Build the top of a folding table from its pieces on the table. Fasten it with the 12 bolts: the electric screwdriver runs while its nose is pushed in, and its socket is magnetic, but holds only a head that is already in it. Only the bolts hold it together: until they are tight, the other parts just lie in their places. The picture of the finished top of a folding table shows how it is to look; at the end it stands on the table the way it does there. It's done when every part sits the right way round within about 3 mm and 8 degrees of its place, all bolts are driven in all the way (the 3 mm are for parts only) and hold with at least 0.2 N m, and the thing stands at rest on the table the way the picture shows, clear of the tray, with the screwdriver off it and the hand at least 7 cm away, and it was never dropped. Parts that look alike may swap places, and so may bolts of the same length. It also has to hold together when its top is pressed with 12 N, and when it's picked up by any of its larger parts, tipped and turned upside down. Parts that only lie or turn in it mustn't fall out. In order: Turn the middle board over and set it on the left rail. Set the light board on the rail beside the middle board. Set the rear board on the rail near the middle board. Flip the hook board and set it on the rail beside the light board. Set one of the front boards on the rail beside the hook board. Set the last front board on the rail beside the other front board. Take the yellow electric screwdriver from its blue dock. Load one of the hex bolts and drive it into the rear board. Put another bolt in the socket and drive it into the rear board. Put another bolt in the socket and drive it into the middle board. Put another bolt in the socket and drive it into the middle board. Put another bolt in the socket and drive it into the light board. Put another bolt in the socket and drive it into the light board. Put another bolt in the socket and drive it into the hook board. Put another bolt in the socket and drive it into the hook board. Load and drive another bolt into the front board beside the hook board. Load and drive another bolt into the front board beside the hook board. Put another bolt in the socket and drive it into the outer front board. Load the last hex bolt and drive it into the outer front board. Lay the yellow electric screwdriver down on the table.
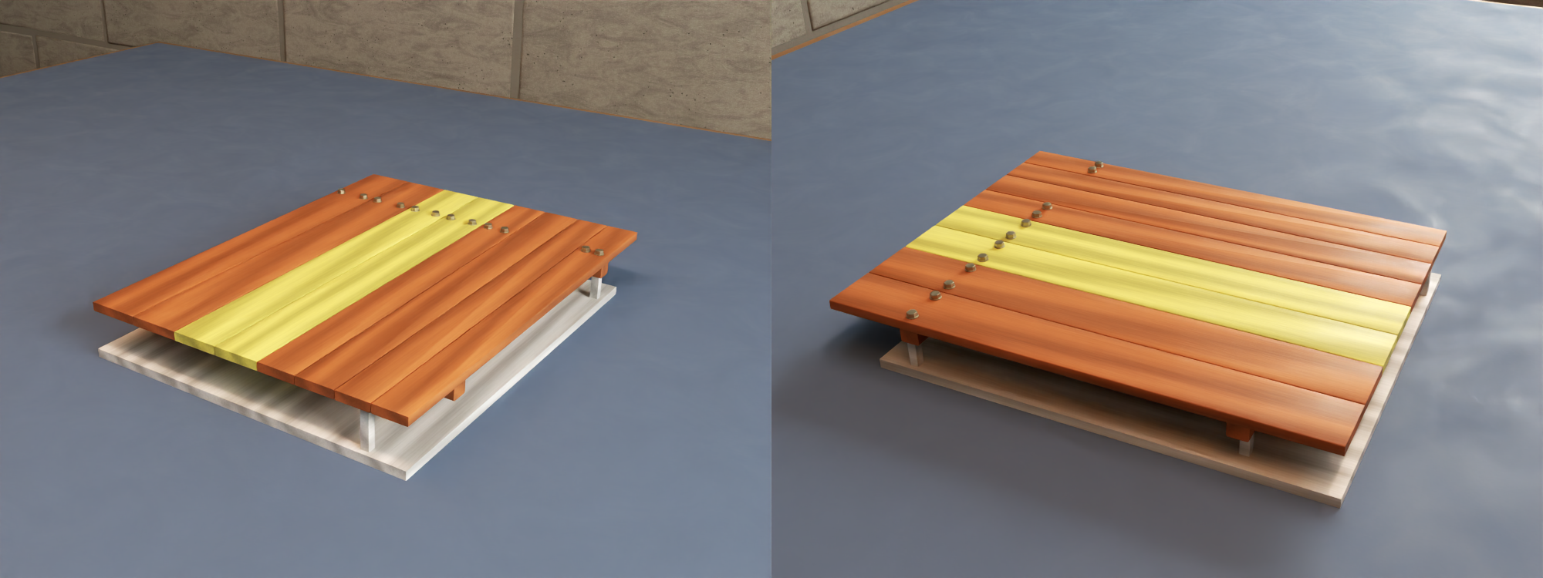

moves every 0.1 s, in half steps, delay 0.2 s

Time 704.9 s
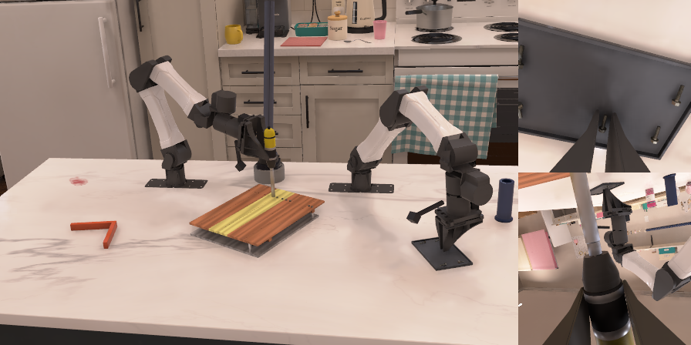C522 R499679710579524443559499581032 L608715636516599499469506595011

R491548516513498514500
R497522505506500507500
R505498495500498500500
R507490492497498497500
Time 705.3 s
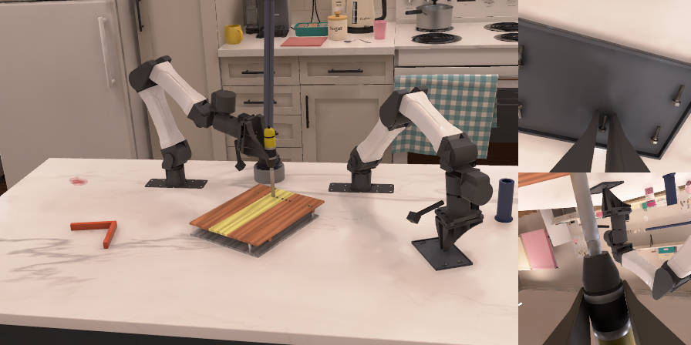C522 R499677710579522443559498581032 L608715636516599499469506595011

R509490494
R507490494
hold
hold
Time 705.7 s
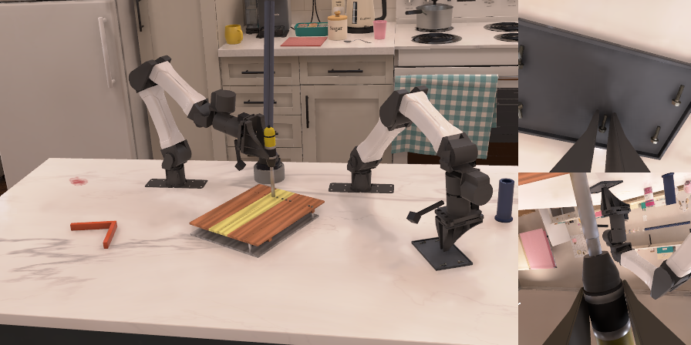C522 R499676710579521443559497581032 L608715636516599499469506595011

hold
hold
hold
hold
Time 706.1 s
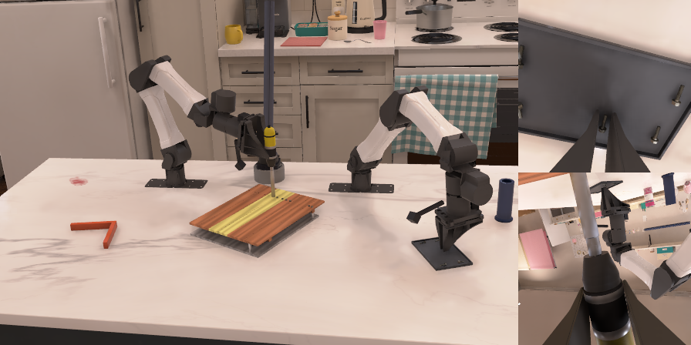C522 R499676710579521443559497581032 L608715636516599499469506595011

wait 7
R507490494 L498504498500500500489
R510488492500500500500
R513488485503500503500
R518488480506500511500
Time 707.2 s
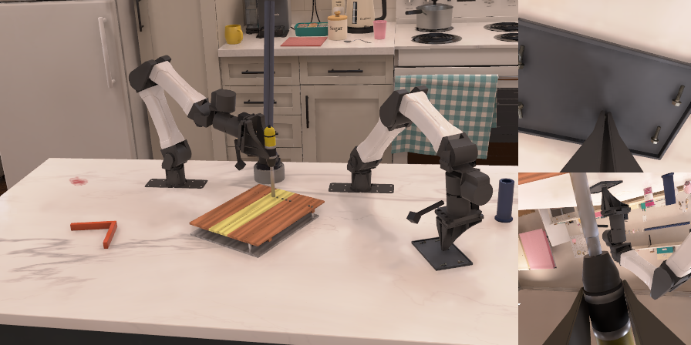C522 R499676710579522443559497581032 L608715636515599499469505595002

R526488476512500516500
R531490471514500519500
R535490472515500521500
R537488470514500519500
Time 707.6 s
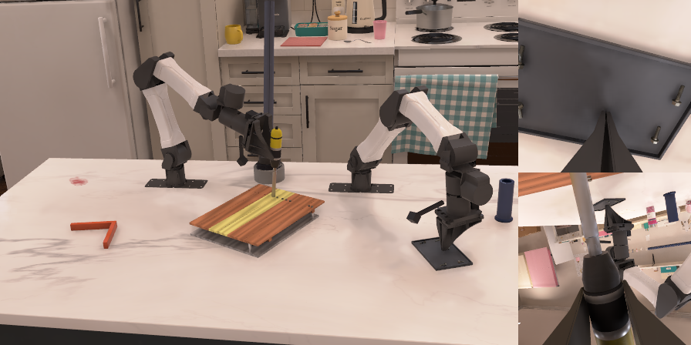C522 R502677707576535446559497581032 L608715636516599499469506595001

R536484466512500518500
R536480466509500514500
R534474468506500509500
R529460471498500498500
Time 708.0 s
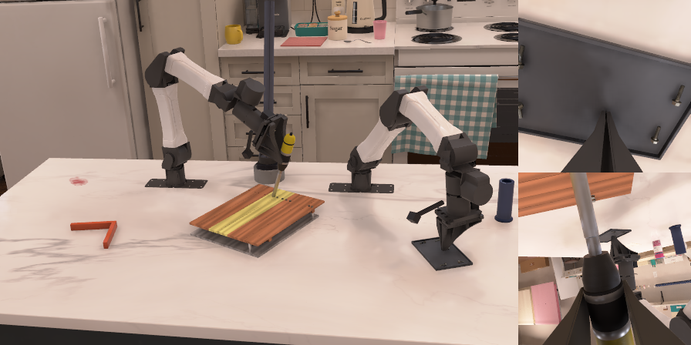C522 R508678703568555452559497581032 L608715636516599499469506595001

R525448474489500488500
R524442477
R524442479484500483500
hold
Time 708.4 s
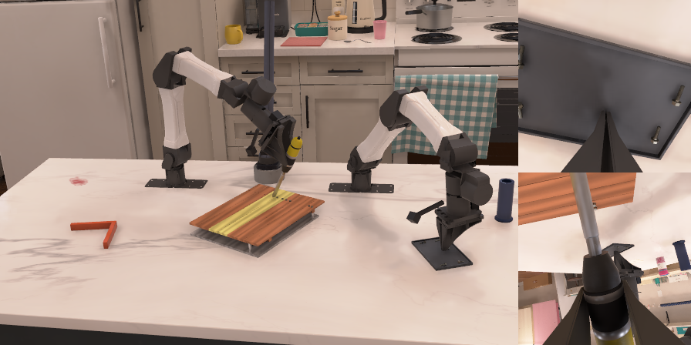C522 R510678701565562455559497581032 L608715636516599499469506595001

R518448480
hold
hold
hold
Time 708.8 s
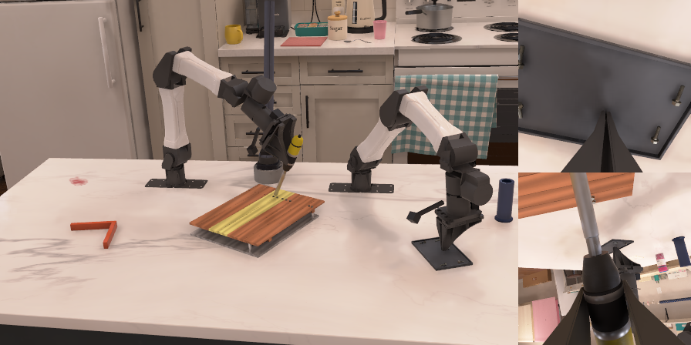C522 R511677701565561455559497581032 L608715636516599499469506595001

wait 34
L500498498
L502492498
L491482488496506501500
L479476478490512502500
L468478466484518503500
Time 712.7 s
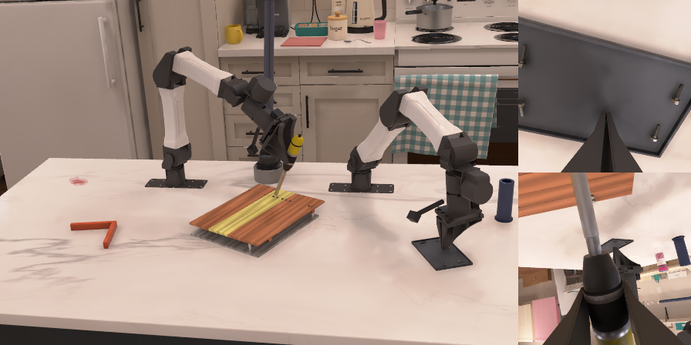C522 R511677701565561455559497581032 L608714636515599499469506595001

L454478455478526503500
L444480449474530503500
L443480451474532503500
L441478451474532503500
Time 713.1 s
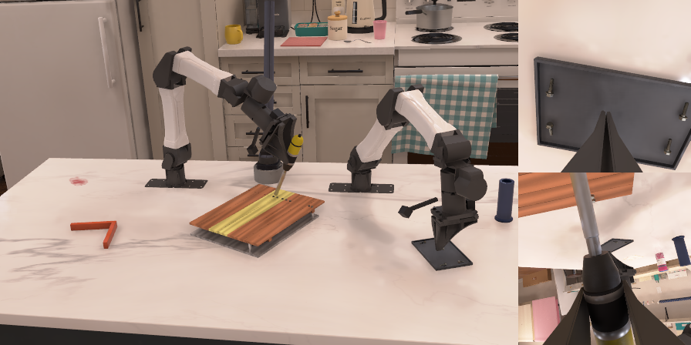C522 R511677701565561455559497581032 L603711630513599489480513597001

L439476454474532501500
L436476458474532501500
L435478463474532501500
L433476465476532503500
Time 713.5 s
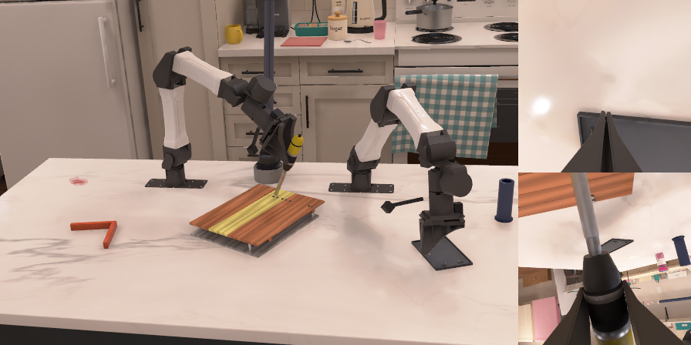C522 R511677701565561455559497581032 L591708620506595470500530596001

L434474469476532501500
L433470471474532501500
L429470476474534501500
L429470476474534501500
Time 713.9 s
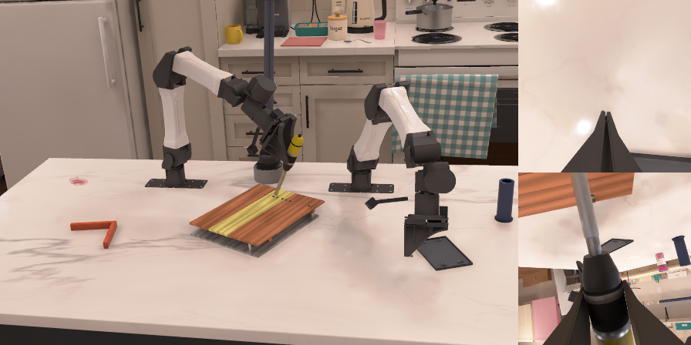C522 R511677701565561455559497581032 L577704613496588454521546586001

L430470478476532501500
L429468482475532499500
L430470488473532500500
L431472494474534501500
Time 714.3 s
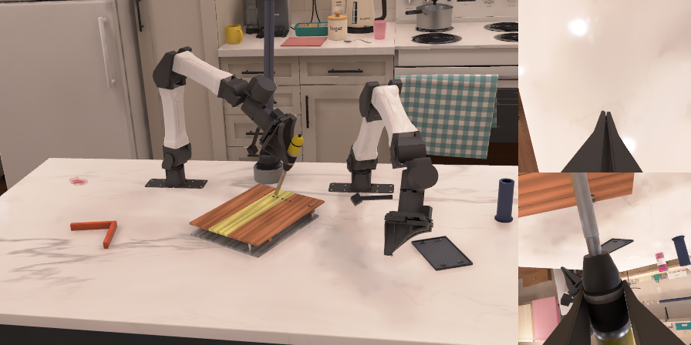C522 R511677701565561455559497581032 L565700609485581443536558573001

L432472498476534501500
L433470502475532499500
L431468504473532500500
L430468507473532500500
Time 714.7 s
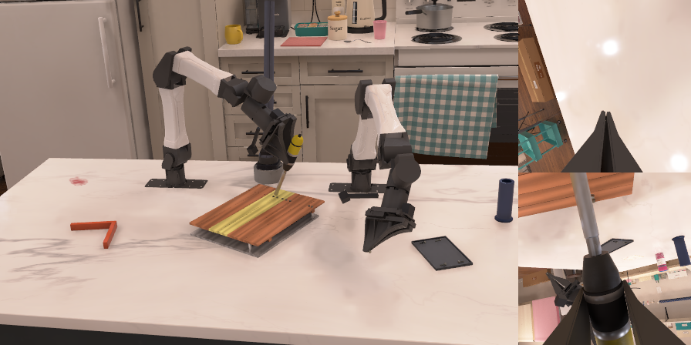C522 R511677701565561455559497581032 L551695607471571436550568553001

L430470507473532500500
L431472513473532500500
L432472517473532500500
L433472520473532500500
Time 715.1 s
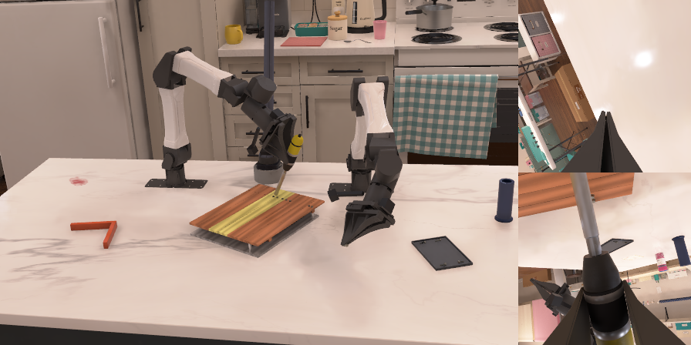C522 R511677701565561455559497581032 L538690608457560433559575529001

L431472521473532500500
L434474524474532501500
L436474526474532501500
L439474531473532500500
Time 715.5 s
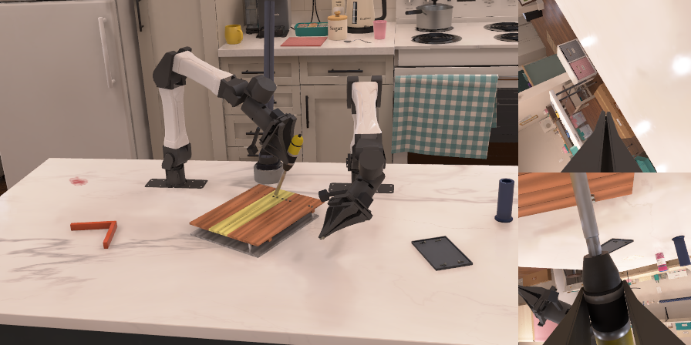C522 R511677701565561455559497581032 L523686612441548435563577500001

L440476535473532500500
L439478540474532501500
L439478542472532502500
L442480543472530502500
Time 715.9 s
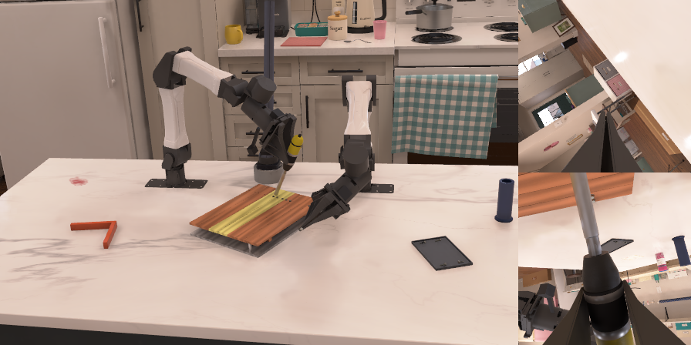C522 R511677701565561455559497581032 L512682617429538441561576477001

L446480546472530502500
L447482550472532502500
L448480552472532502500
L450482554472530502500
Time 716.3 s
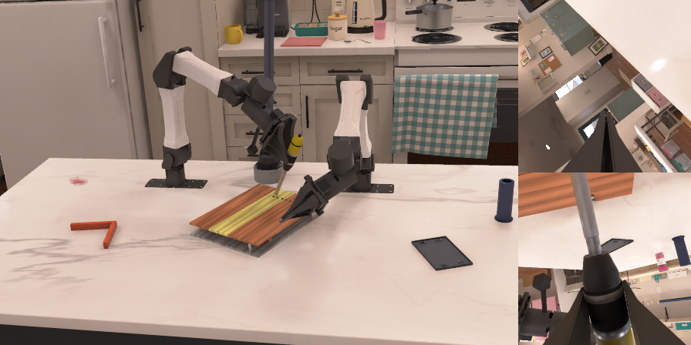C522 R511677701565561455559497581032 L500679626416527452551569449001

L452486555472530504500
L457490556472530504500
L457490558472530504500
L460488560470530504500
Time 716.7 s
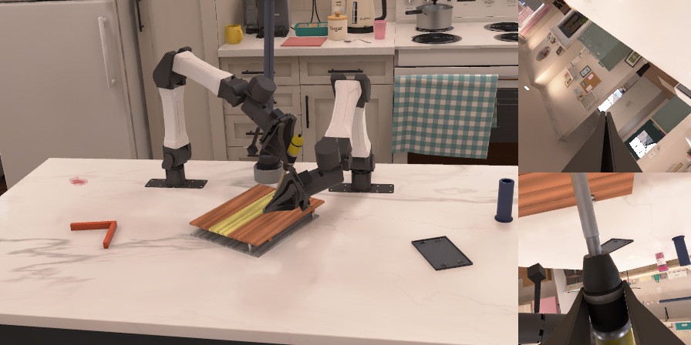C522 R511677701565561455559497581032 L490677636408518466538559428001

L460488564471530506500
L461488568471530506500
L462488570471530506500
L466488569471528508500
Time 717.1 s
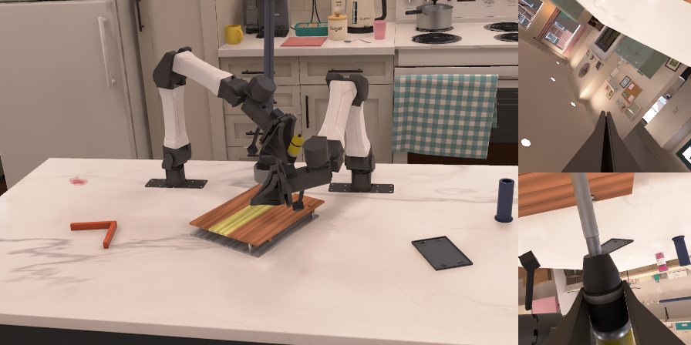C522 R511677701565561455559497581032 L483676646403511481522546414001

L473492565473528508500
L481494555479522507500
L488494539485516505500
L494494522490508502500
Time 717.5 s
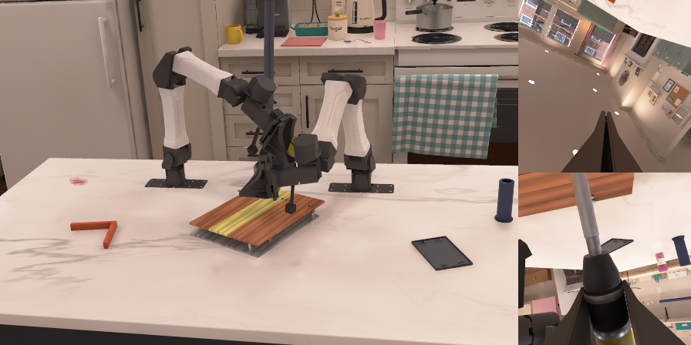C522 R511677701565561455559497581032 L476675660400505500501529404001

L498494511494504501500
hold
hold
hold
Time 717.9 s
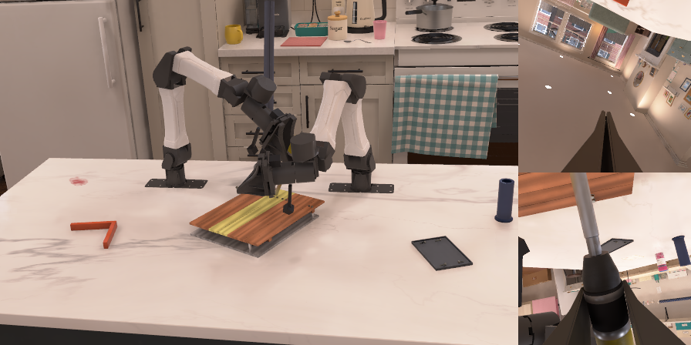C522 R511677701565561455559497581032 L475674663400503504497524403001

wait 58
R517450484
R515444483489500486500
R504428472488500482500
R492410463489500476500
R473394449488500472500
R456386438487498468500
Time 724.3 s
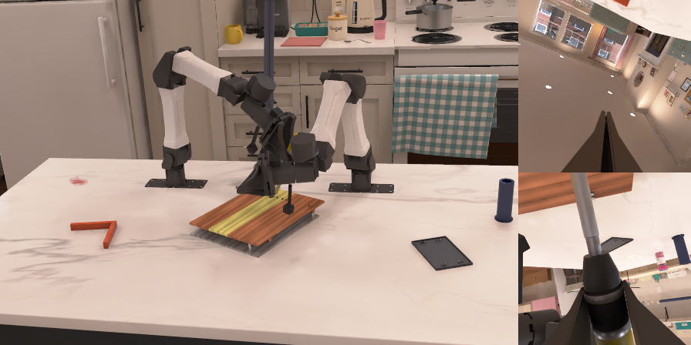C522 R510675700566560455559496581032 L475674663400503504497524403001

R447382434485494466500
R442384441485490466500
R444384447483488467500
R446384448480486465500
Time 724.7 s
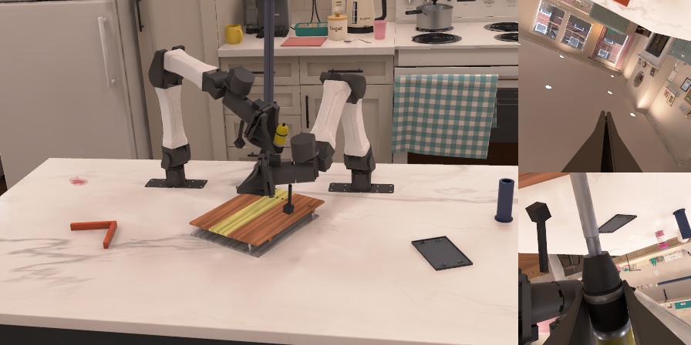C522 R501664691573553456558487581032 L475674663400503504497524403001

R449382443475484469500
R450382437467484470500
R452390428460484476500
R451406424457486481500
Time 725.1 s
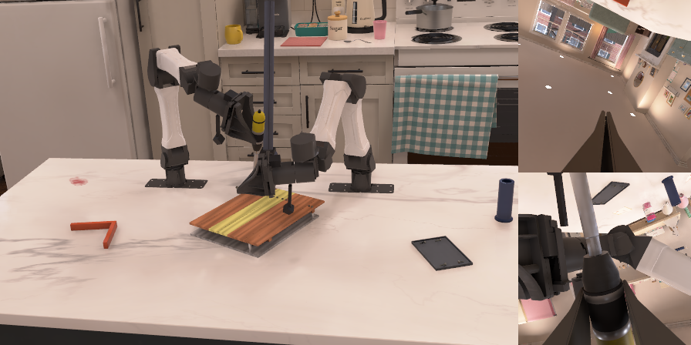C522 R489651681583539461549480585032 L475674663400503504497524403001

R456428430458488486500
R461452441461490490500
R473468461468492493500
R487472478
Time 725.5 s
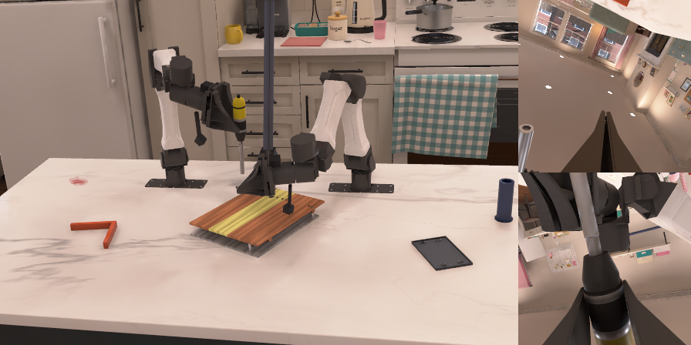C522 R479640668590523462541490591032 L475674663400503504497524403001

R498470492
hold
hold
hold
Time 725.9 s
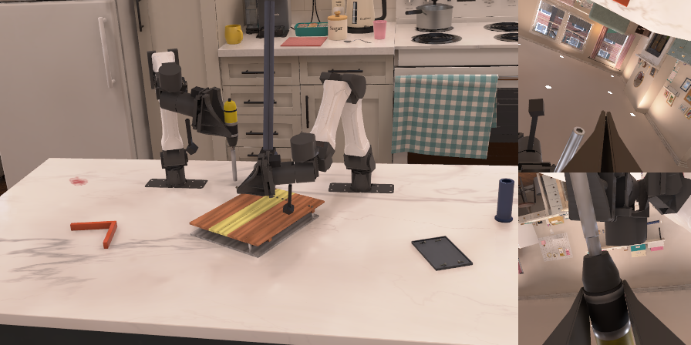C522 R475641663591519463539496592032 L475674663400503504497524403001

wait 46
L497494507500502502500
L495492515511500502500
L494490520523500501500
L496490521529502500500
L499490516527502500500
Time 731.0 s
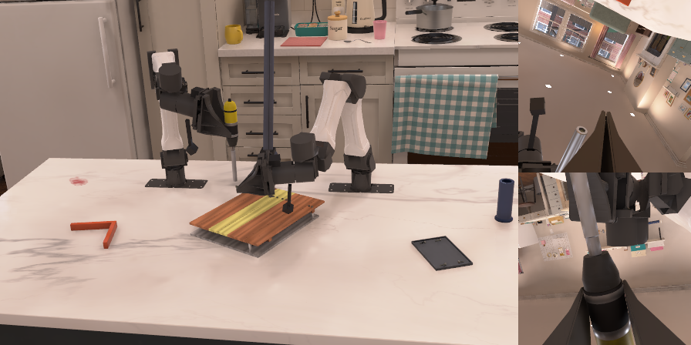C522 R475641663591519463539496592032 L474674664400503505496525403001

L498488509516500501500
L499486504
R502468500 L500484502
L501482504498502500500
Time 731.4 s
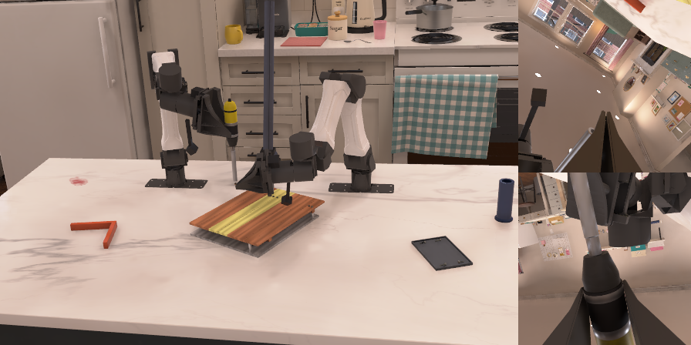C522 R475641663591519463539496592032 L474673667400502505496543410001

R502468498485496497500 L503486505
R502470498 L501488504
R502470498487498497500 L494488501497500503500
L492486500
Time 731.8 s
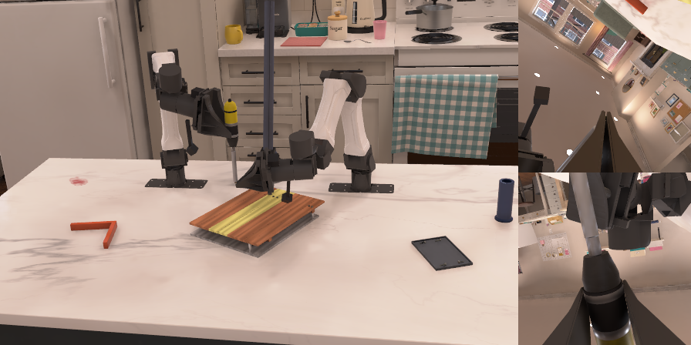C522 R475641663591519463539496592032 L474672667400503505496544410001

R499474496 L503486497495498503500
R502476498489498498500 L508484500
L499484506495500503500
R497476497 L492482510
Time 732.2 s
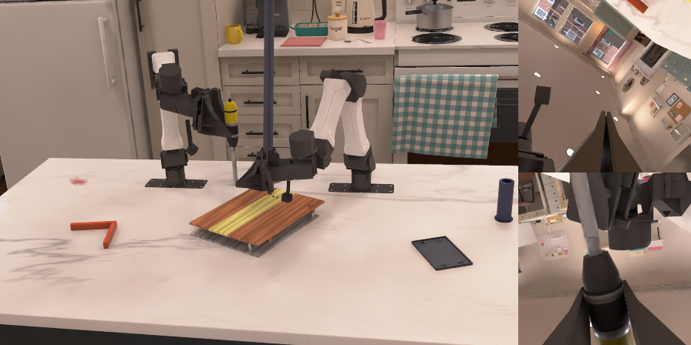C522 R475641662591518463538496592032 L474672667400502505497544410001

R497478497491498498500 L497482507493500504500
R500480498 L500482508489502504500
R499480496 L499482504475502505500
R497482495 L496482501460500506500
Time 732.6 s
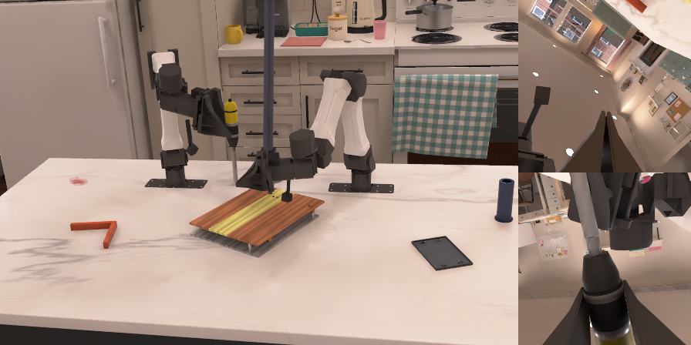C522 R475641663591519464538496592032 L474672668400503504497544410001

L498484498454500506500
R499482496 L500484498454502506500
R499482496491496498500 L500484498462506506500
R497484497491492498500 L500486498468510505500
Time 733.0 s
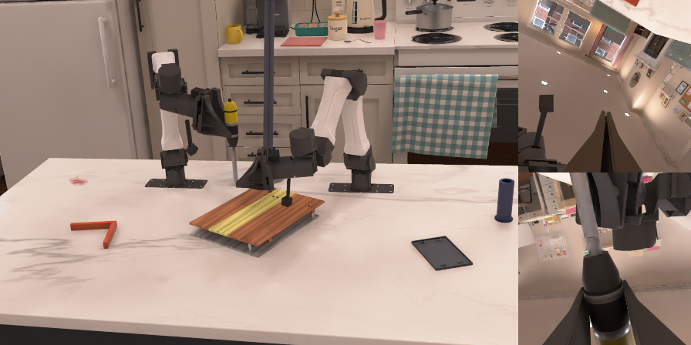C522 R475641663591519464537496593032 L474672668400503503498526404001

R500482498491488498500 L498486500472514504500
R502482498491488498500 L495484497477516505500
R499480496491484498500 L496486493482518504500
R500480498491480498500 L500486492488520502500
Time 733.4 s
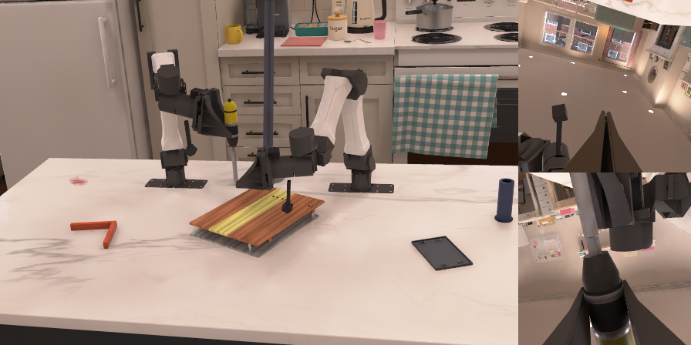C522 R475641663593518468533495594032 L474672667400503508493508401001

R502480500491476498500 L503488493492522502500
R500482500493476495500 L501490496494522501500
R498482500495478495500 L501492496494522501500
R498482502495478495500 L502494498494522499500
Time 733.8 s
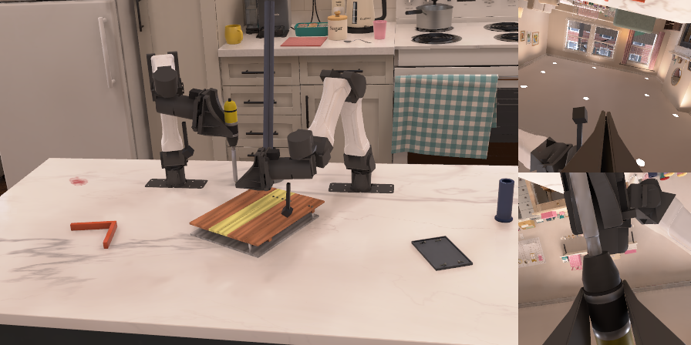C522 R475640663596518479522496598032 L474672666402504520480502402001

R500482502493478495500 L502496500494524499500
R498482502495482495500 L500494500496520501500
R498484502495496497500 L498488498495506503500
R499482504493506497500 L499484496495492505500
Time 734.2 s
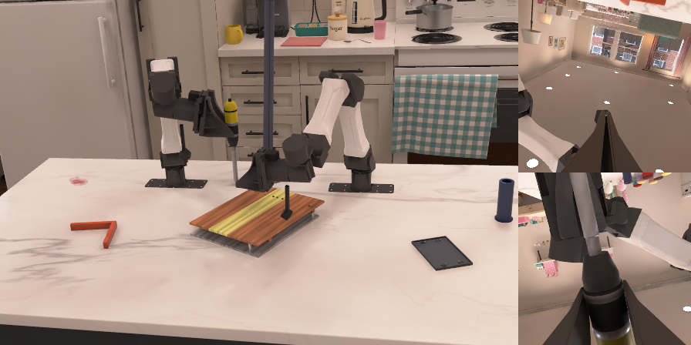C522 R475640663599516494507495600032 L475673666406506534466502406001

R501480504491506496500 L505492495498488502500
R498472502491500496500 L506498501502494500500
R497460507487496495500 L503502503502498498500
R501454512 L502504502502498500500
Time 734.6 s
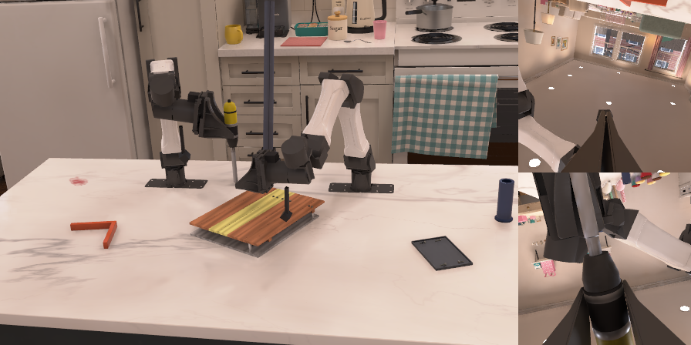C522 R476640663599515493508496600032 L474673666406505532468502405001

R502454512482496494500
hold
hold
hold
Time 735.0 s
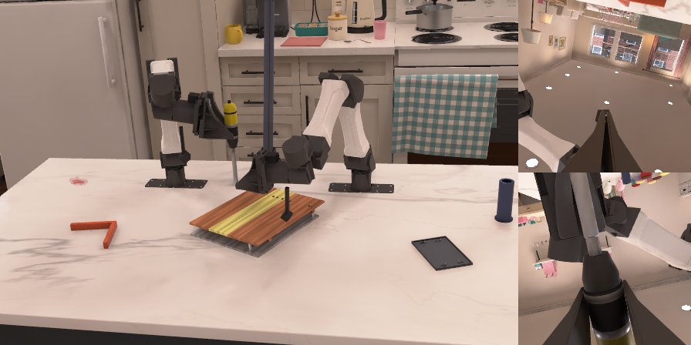C522 R475640663599515493508495600032 L474674666405505532468503405001

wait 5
R500456510485494495500
R500464510487496495500 L502502502500500500500
R502468508489496494500 L502500502500500500514
R502470508 L502500502500500500511
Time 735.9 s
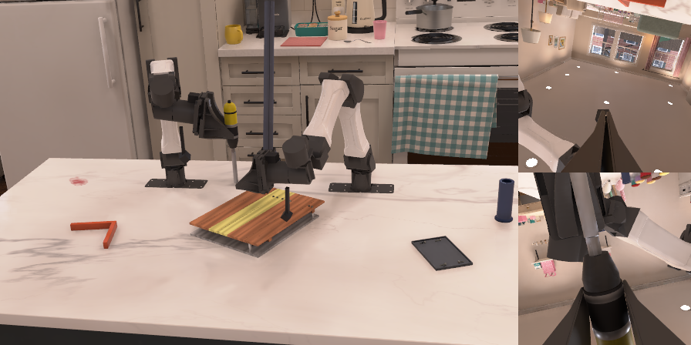C522 R475640663599515493508495600032 L474674666405505532468502405001

hold
hold
hold
hold
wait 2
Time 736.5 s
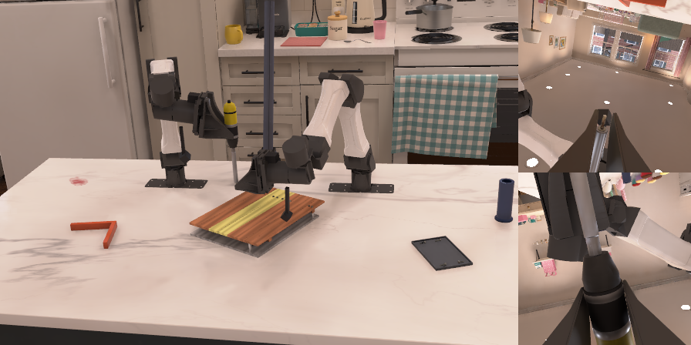C522 R475641663599515493508495600032 L474674666405505532468502405012

hold
hold
hold
hold
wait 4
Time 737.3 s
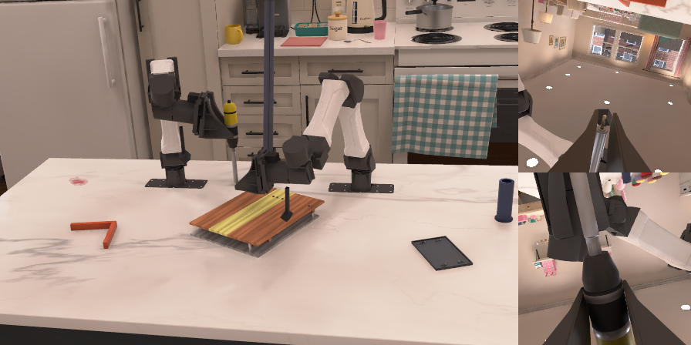C522 R475641663599515493508495600032 L474674666405505532468502405012

hold
hold
hold
hold
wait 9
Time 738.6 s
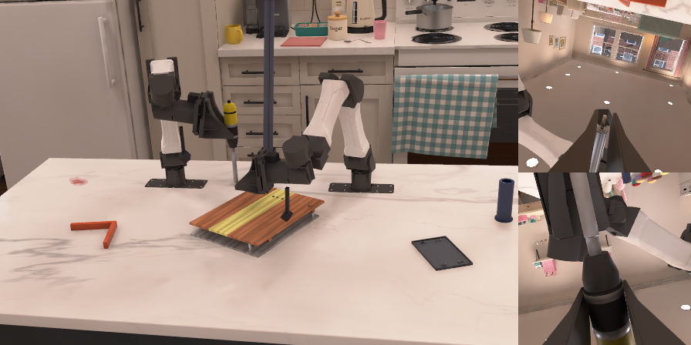C522 R475641663599515493508495600032 L474674666405505532468502405012

hold
hold
hold
hold
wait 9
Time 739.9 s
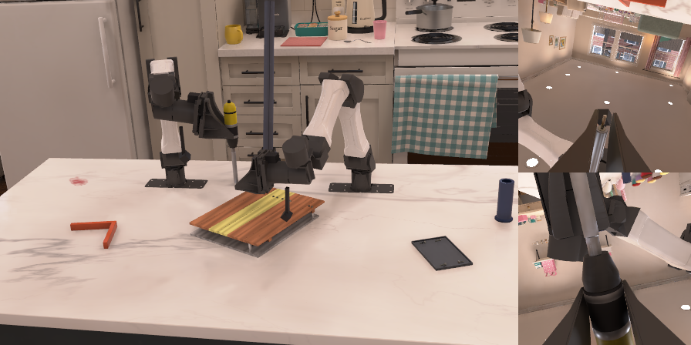C522 R475641663599515493508495600032 L474674666405505532468502405012

hold
hold
hold
hold
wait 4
